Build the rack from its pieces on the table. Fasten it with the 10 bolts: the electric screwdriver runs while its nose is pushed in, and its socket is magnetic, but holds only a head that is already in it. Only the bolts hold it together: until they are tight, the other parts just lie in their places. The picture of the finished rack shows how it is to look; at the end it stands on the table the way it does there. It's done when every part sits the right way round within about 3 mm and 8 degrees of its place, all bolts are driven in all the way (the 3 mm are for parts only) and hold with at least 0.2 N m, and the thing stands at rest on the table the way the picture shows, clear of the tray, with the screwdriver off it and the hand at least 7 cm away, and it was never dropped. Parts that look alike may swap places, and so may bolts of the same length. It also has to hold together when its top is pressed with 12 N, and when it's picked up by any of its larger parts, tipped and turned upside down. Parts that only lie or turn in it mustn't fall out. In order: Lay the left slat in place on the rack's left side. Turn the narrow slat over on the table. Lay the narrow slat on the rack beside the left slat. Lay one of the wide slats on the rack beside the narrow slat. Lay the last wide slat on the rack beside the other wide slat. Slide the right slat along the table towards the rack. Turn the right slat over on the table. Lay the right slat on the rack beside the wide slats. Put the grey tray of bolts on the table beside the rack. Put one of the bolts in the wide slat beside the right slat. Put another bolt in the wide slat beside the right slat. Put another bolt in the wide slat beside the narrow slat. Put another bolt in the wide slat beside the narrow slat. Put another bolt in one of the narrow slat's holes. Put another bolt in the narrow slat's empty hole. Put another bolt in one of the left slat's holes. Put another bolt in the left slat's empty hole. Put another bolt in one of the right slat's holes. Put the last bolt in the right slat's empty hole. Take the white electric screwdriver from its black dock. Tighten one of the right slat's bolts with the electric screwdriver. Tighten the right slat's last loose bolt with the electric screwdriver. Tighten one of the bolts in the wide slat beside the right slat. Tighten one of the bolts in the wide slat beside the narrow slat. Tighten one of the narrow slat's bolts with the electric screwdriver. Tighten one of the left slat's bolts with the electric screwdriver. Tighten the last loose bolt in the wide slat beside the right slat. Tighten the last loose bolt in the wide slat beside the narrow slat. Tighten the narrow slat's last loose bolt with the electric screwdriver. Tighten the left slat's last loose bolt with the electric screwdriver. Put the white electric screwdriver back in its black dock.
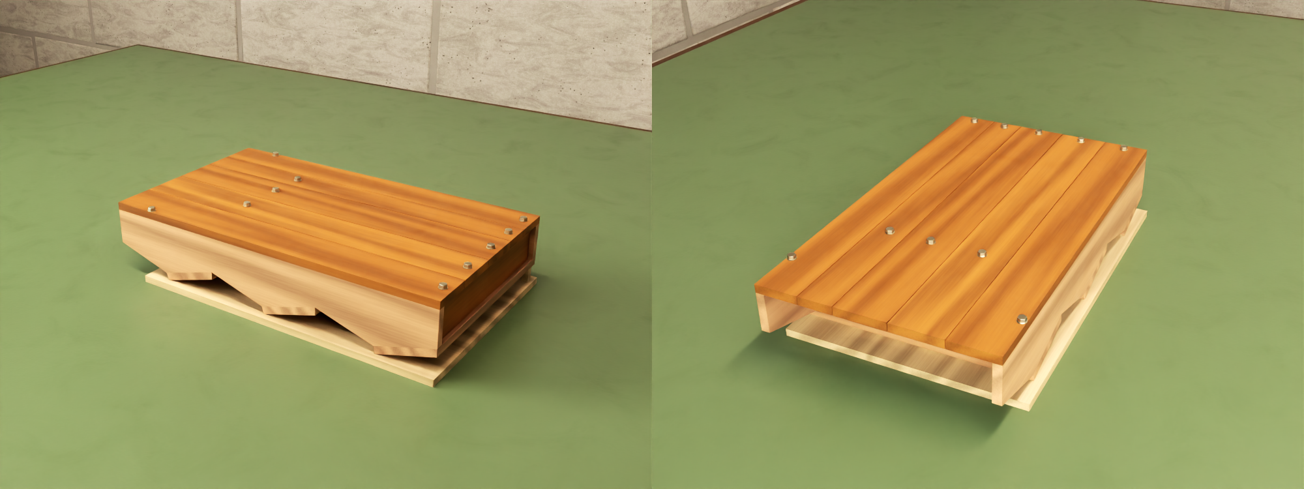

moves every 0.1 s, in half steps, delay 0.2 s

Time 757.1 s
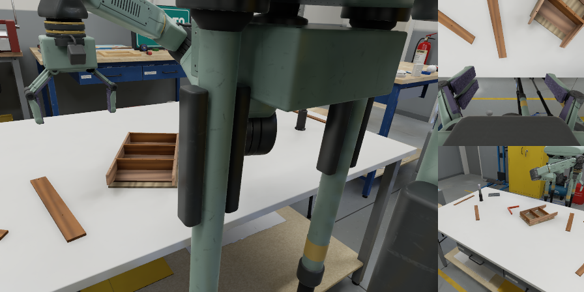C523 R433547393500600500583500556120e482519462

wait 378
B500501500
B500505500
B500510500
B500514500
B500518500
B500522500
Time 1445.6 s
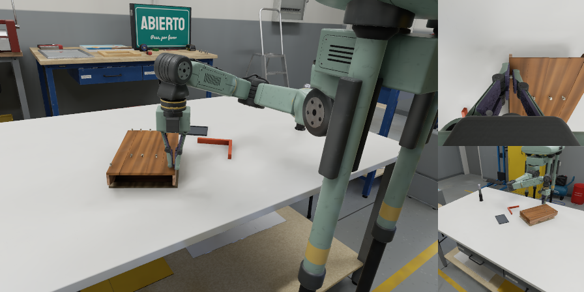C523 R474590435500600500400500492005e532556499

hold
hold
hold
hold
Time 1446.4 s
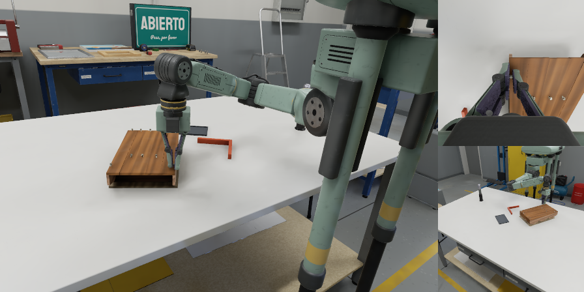C523 R474590435500600500400500492005e532556499

hold
hold
hold
hold
hold
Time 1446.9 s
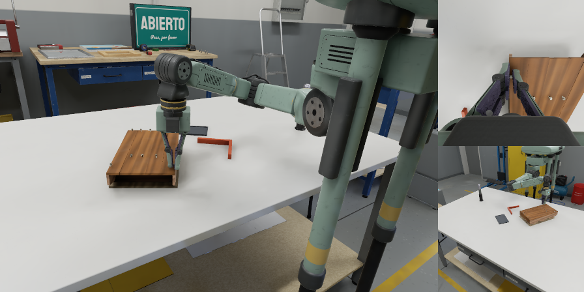C523 R474590435500600500400500492005e532556499

hold
hold
hold
hold
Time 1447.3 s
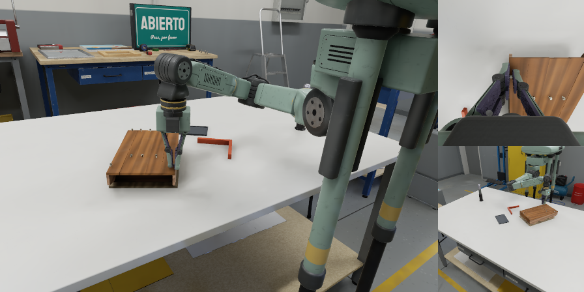C523 R474590435500600500400500492005e532556499

hold
hold
hold
hold
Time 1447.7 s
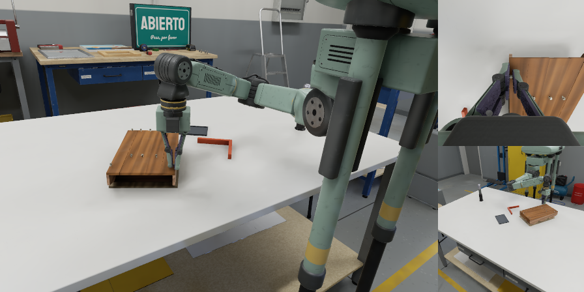C523 R474590435500600500400500492005e532556499

hold
hold
hold
hold
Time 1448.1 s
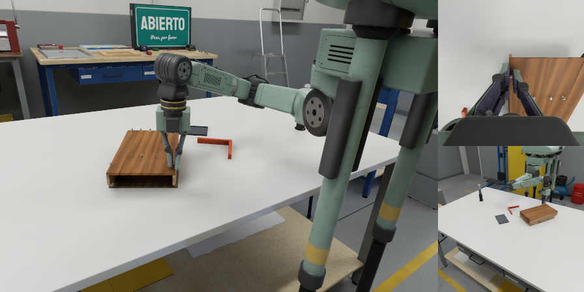C523 R474590435500600500400500492005e532556499

hold
hold
hold
hold
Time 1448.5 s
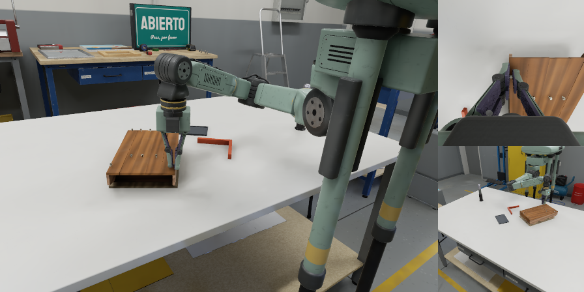C523 R474590435500600500400500492005e532556499

hold
hold
hold
hold
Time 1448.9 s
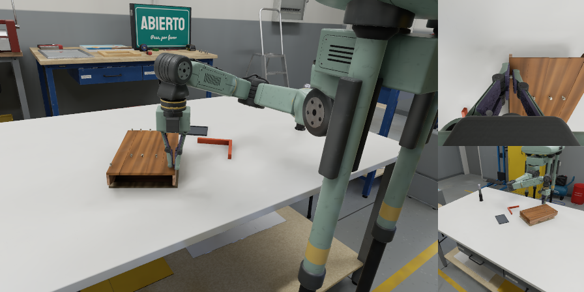C523 R474590435500600500400500492005e532556499

hold
hold
hold
hold
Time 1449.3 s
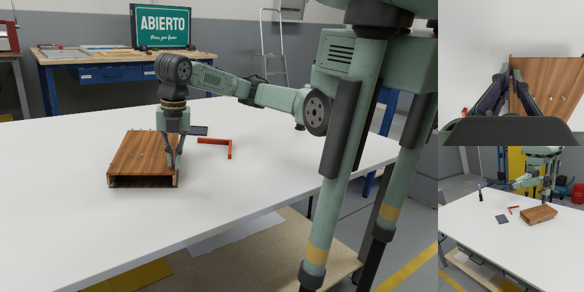C523 R474590435500600500400500492005e532556499

hold
hold
hold
hold
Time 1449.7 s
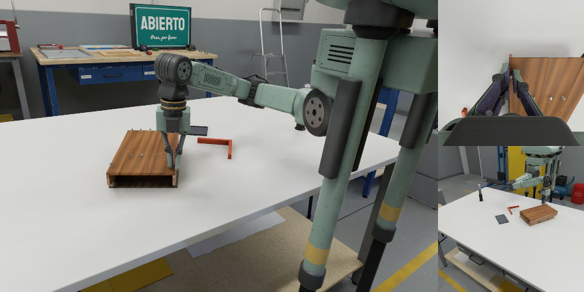C523 R474590435500600500400500492005e532556499

hold
hold
hold
hold
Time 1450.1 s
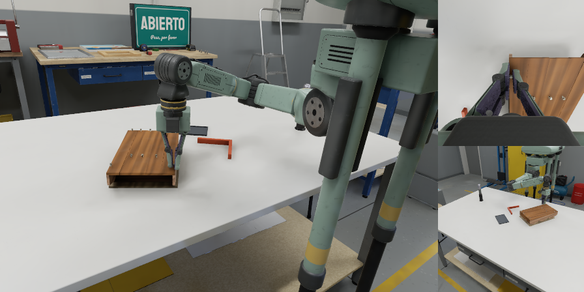C523 R474590435500600500400500492005e532556499

hold
hold
hold
hold
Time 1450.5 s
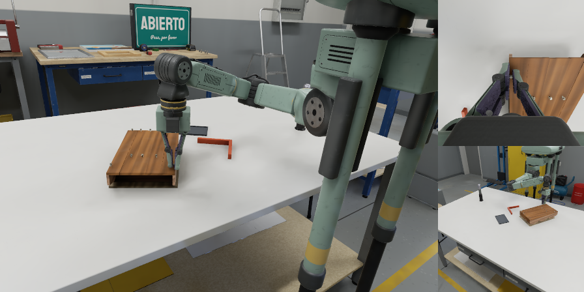C523 R474590435500600500400500492005e532556499

hold
hold
hold
hold
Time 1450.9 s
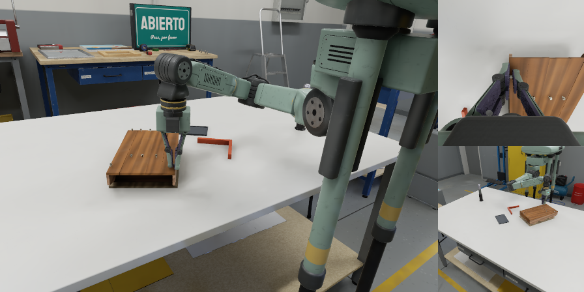C523 R474590435500600500400500492005e532556499

hold
hold
hold
hold
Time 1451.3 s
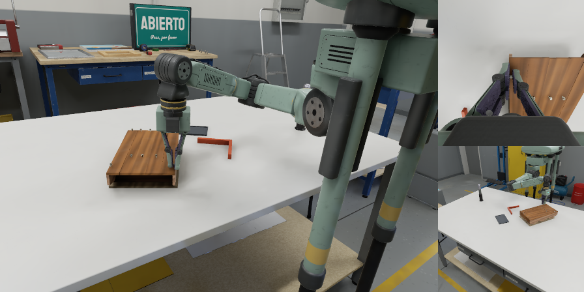C523 R474590435500600500400500492005e532556499

hold
hold
hold
hold
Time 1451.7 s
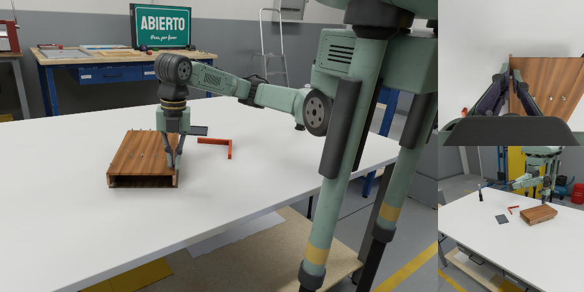C523 R474590435500600500400500492005e532556499

hold
hold
hold
hold
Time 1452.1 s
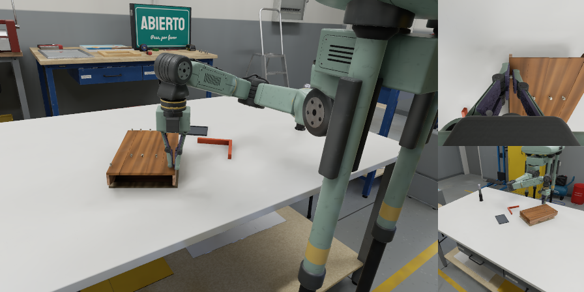C523 R474590435500600500400500492005e532556499

hold
hold
hold
hold
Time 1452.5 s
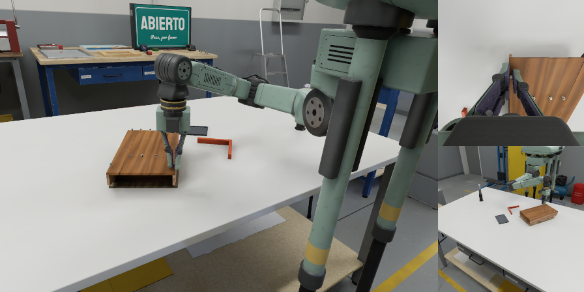C523 R474590435500600500400500492005e532556499

hold
hold
hold
hold
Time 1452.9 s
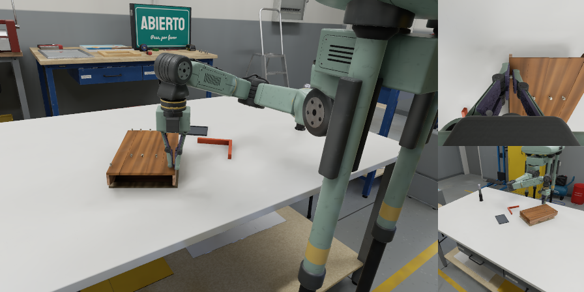C523 R474590435500600500400500492005e532556499

hold
hold
hold
hold
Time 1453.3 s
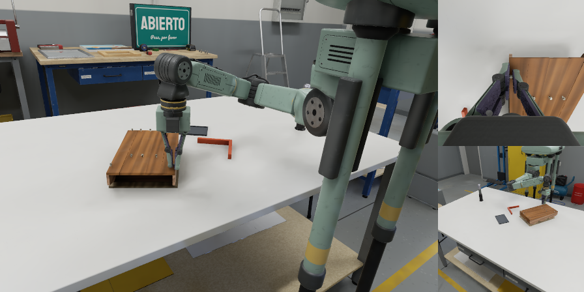C523 R474590435500600500400500492005e532556499

hold
hold
hold
hold
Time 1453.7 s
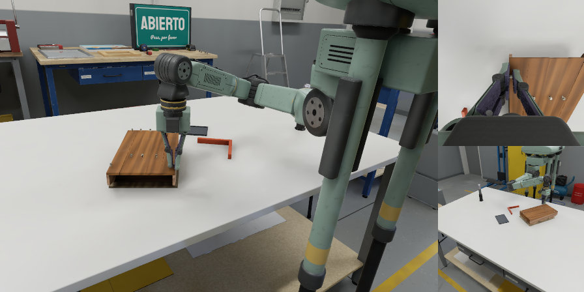C523 R474590435500600500400500492005e532556499

hold
hold
hold
hold
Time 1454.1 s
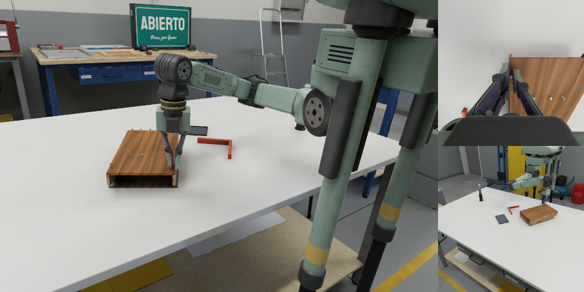C523 R474590435500600500400500492005e532556499

hold
hold
hold
hold
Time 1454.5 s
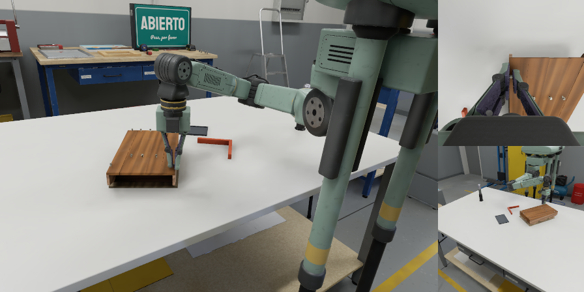C523 R474590435500600500400500492005e532556499

hold
hold
hold
hold
hold
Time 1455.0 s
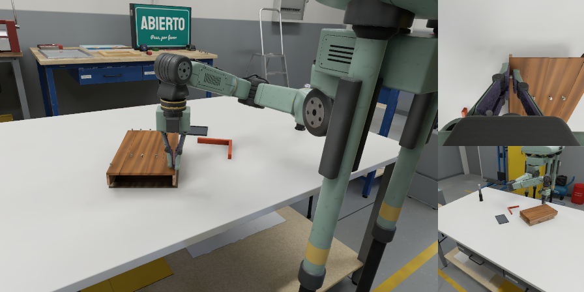C523 R474590435500600500400500492005e532556499

hold
hold
hold
hold
hold
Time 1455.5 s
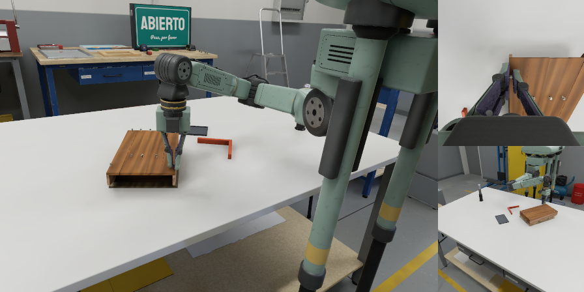C523 R474590435500600500400500492005e532556499

hold
hold
hold
hold
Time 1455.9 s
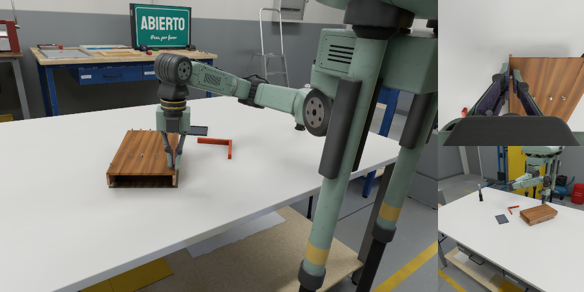C523 R474590435500600500400500492005e532556499

hold
hold
hold
hold
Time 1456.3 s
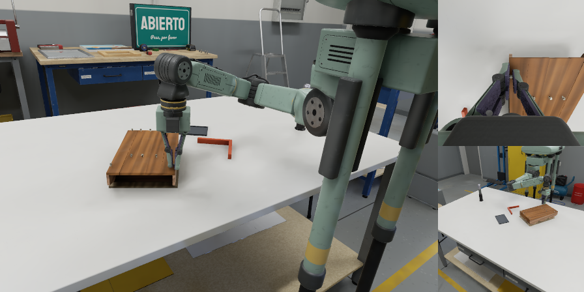C523 R474590435500600500400500492005e532556499

hold
hold
hold
hold
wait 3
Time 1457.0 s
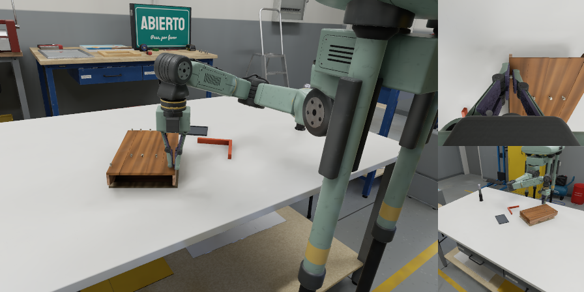C523 R474590435500600500400500492005e532556499

hold
hold
hold
hold
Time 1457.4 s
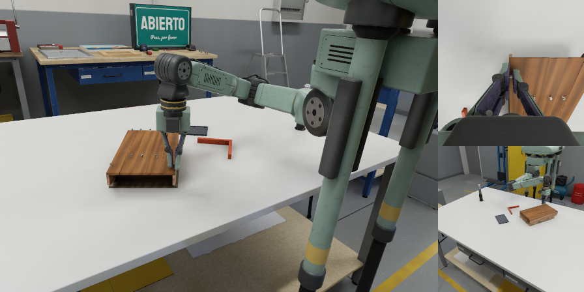C523 R474590435500600500400500492005e532556499

hold
hold
hold
hold
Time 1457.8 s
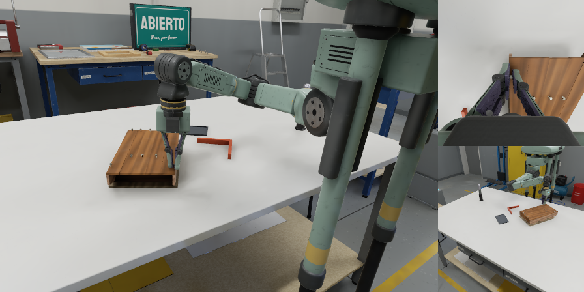C523 R474590435500600500400500492005e532556499

hold
hold
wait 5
R500502500500500500505
Re502488502
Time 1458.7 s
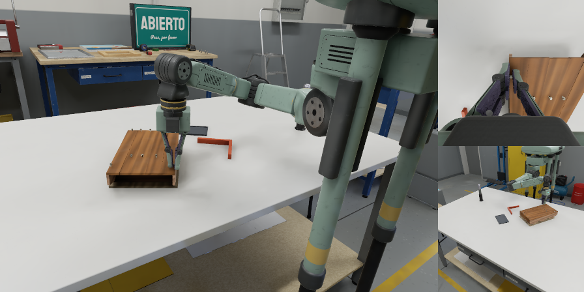C523 R474590435500600500400500492005e532556499

R500496500e504472504
R500480502e505452506
R505466506500502500500e515434509
R520458520500508500500e539420515
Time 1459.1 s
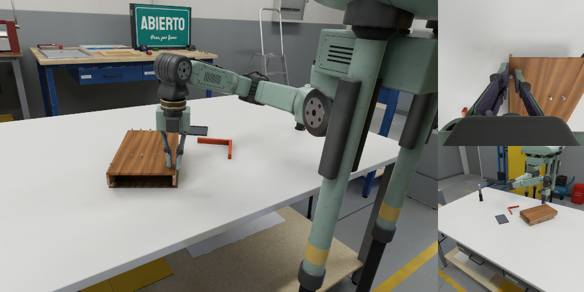C523 R474589435500600500400500492011e533550500

R535458539500516500540e570408522
R553466559500520500540e602416523
R564470574498522500540e619446522
R571480579498524500540
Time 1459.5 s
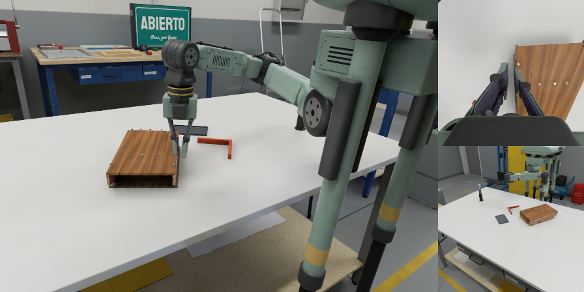C523 R483580445500600501400500503022e546533504

R571482580500526498536
R573482581500526498500e627478497
R573480581500526498500e630464485
R571480579500526498500
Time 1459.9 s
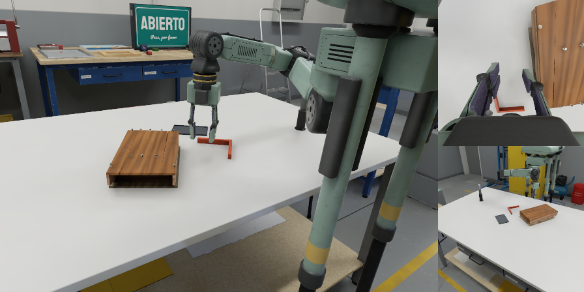C523 R496576460500600500402500519053e572530507

R569480578500526498500e606500479
R569482580500526500500e607478465
R569482580502524500500e602468459
R569482578502524498500
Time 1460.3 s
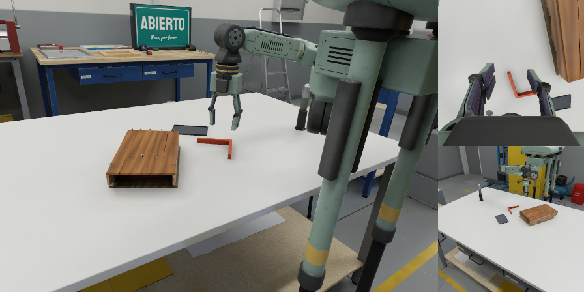C523 R511572477500600499407500538062e597527501

R569482578500526498500e578490457
R571482580500526498500e577470446
R573480579500526498500e567472448
R571482580502526500500
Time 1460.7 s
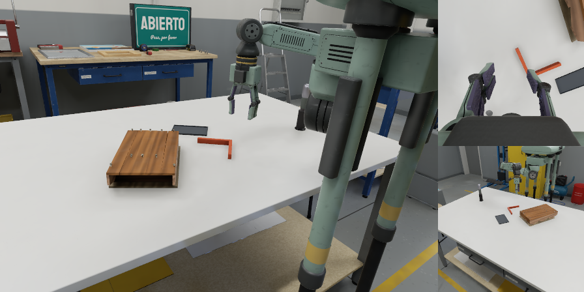C523 R526568493500600499416500554062e615522491

R567486580502526500500e543502468
R569482580500526498500
R569480578500526498500e528496474
R570482576502526498500
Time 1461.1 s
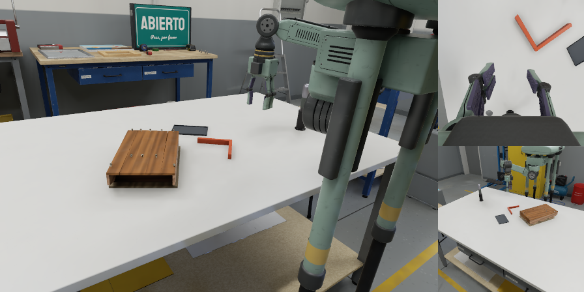C523 R541564511500600499428500569062e625522484

R571482579502526498500e520484476
R568480576500526500500e512462473
R567478578502526500500e506464478
R569480578502526498500
